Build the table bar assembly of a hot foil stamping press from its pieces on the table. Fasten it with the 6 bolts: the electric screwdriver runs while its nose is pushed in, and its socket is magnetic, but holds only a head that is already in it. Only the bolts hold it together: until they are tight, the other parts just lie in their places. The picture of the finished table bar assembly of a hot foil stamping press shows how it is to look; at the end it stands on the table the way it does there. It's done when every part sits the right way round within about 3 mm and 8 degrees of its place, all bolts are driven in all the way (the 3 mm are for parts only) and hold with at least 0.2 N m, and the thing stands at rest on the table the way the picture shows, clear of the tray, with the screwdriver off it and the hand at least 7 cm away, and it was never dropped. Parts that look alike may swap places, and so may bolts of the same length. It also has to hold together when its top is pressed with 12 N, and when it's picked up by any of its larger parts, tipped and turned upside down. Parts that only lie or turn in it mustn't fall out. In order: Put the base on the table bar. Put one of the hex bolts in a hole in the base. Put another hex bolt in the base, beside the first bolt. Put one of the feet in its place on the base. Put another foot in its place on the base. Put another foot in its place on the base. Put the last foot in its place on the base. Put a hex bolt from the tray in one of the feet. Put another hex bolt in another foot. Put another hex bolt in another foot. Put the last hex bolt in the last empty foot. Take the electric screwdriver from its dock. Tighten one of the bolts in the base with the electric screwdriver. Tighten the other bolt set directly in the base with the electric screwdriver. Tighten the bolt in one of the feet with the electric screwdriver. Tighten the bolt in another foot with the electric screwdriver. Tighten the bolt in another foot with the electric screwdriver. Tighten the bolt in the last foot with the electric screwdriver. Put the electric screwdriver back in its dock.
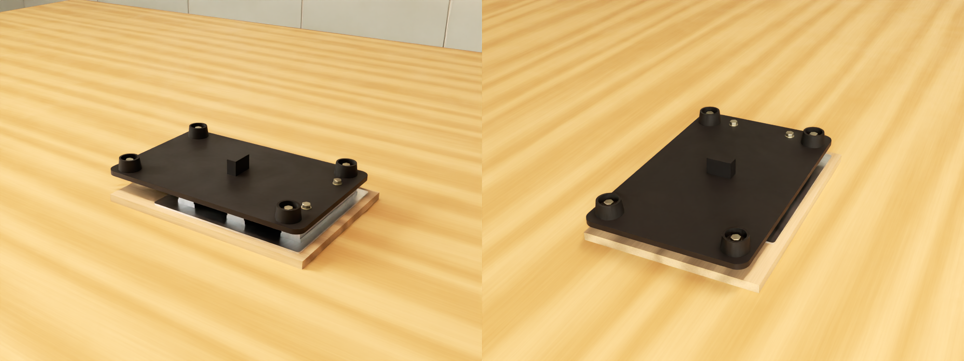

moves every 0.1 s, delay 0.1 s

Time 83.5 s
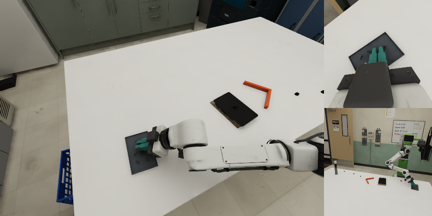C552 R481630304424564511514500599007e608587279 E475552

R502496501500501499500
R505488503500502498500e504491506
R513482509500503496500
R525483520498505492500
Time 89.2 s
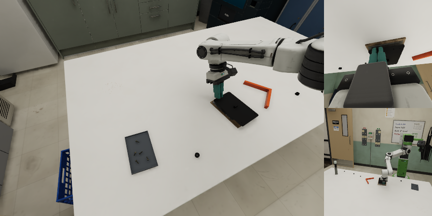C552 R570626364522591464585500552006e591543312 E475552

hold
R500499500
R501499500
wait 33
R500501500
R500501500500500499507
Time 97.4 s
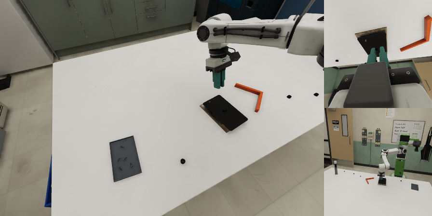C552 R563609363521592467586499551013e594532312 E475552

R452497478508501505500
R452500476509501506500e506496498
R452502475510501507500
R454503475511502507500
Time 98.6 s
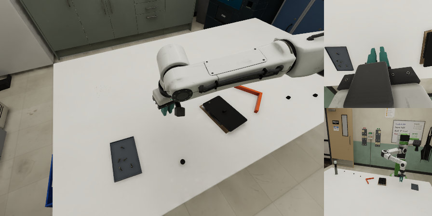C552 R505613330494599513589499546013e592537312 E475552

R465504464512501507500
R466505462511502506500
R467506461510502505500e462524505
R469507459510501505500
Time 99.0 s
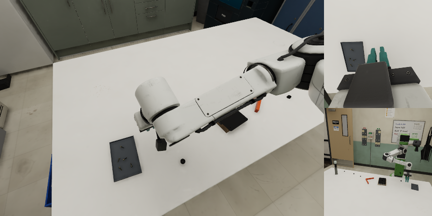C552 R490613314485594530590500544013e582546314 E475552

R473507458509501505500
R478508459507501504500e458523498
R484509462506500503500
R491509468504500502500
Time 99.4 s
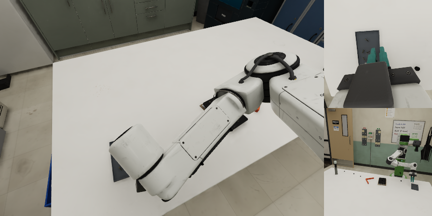C552 R478616296480589542590501543013e564555314 E475552

R497506477502500501500
R499503490501500500500
hold
hold
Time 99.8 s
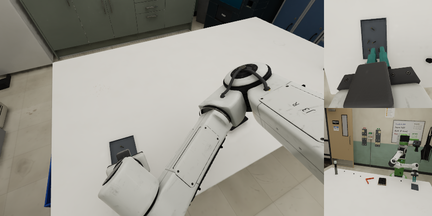C552 R476618286478586545590501543013e556561313 E475552

hold
hold
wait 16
R500504500504500502500
R500509502509500504500e495504497
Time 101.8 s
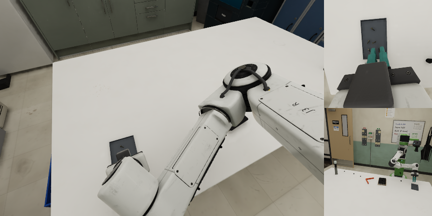C552 R476618287478586545590500543013e556561313 E475552

R499512503512500505500
R499511502513500506500
R500511502513500507500
R500510502514500507500e489509495
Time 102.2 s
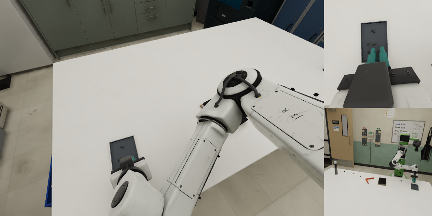C552 R475624288473577558590500543013e553565311 E475552

R499511501511500505500
R499511500506500503500
R500507500503500501500
R500503500
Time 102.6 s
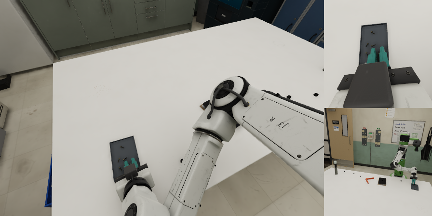C552 R475629288467565569590501543013e549569309 E475552

hold
hold
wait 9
R500499500500500500495
hold
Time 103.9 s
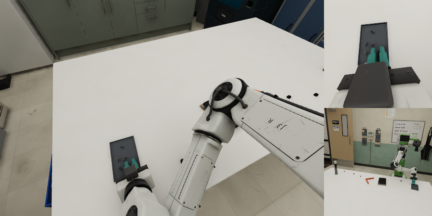C552 R475629288467564569590500543013e549569308 E475552

R500500500500500500495
R500500500500500500497
hold
hold
R500500500500500500497
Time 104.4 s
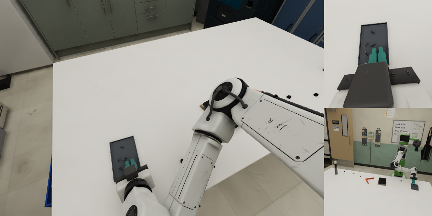C552 R475629288467564569590500543007e549569308 E475552

hold
R501498500
R502490502499500500500
R506481506497500499500e510486508
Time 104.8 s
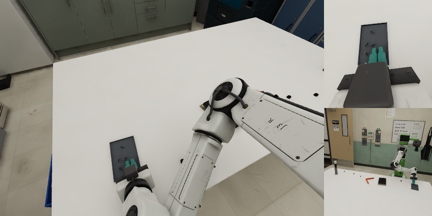C552 R475629288467564569590500543006e549569309 E475552

R517479516495500498500
R527482525492499496500e544465515
R534486530489499495500
R537490531488499494500e560456507
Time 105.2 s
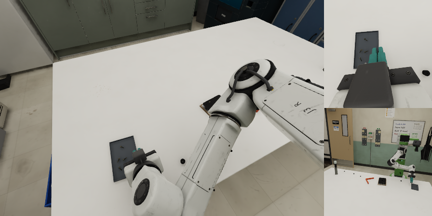C552 R484620296469572563590500544006e560560313 E475552

R538493531487499494500
R537494532486498493500e553451497
R537496532485498492500
R536496532484499492500e536447491
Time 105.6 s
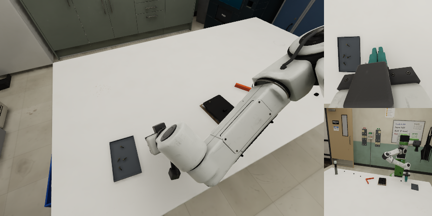C552 R500617310476585547589500546006e585540314 E475552

R538497532483499492500
R539499531483498491500e515446490
R540500530483498491500
R539497530483499491500e504466492
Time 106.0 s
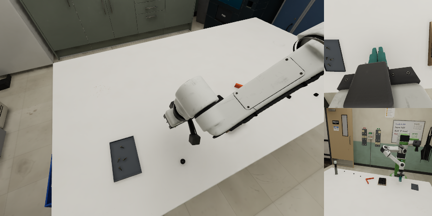C552 R516617323487596524588500548006e597518310 E475552

R540497531484499491500e507487494
R539500530483499491500e505500498
R540501530483499490500
R539501530484498490500
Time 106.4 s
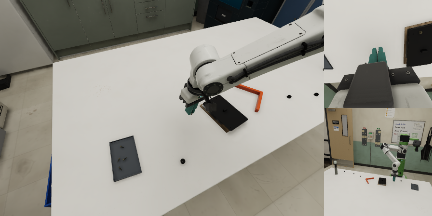C552 R533617337499600500587500549006e599510307 E475552

R538501530485498491500
R538502530486498492500
R538503530487499492500
R538504530488499492500e481521510
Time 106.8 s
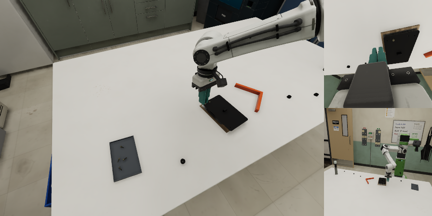C552 R549617350511597479586501551006e596515310 E475552

R536507529490499493500
R533510526492499494500
R525512520495499496500
R515513513498499497500
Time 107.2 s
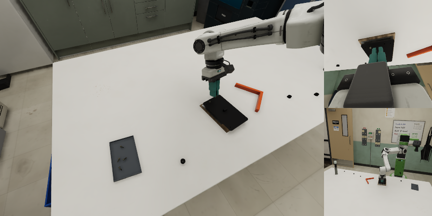C552 R564620362519592466586501551006e588525314 E475552

R507509506
hold
R501500500500500499500
R500500500
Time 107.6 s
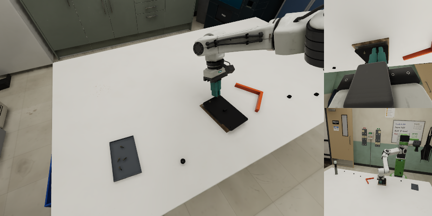C552 R566623364521591465585500552006e585531315 E475552

hold
hold
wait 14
R500501501
R500502501
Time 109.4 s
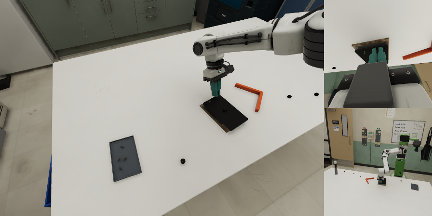C552 R566623364522591465586500552006e585531315 E475552

R500503501
R500502500
R500502500500499500500e497498501
hold
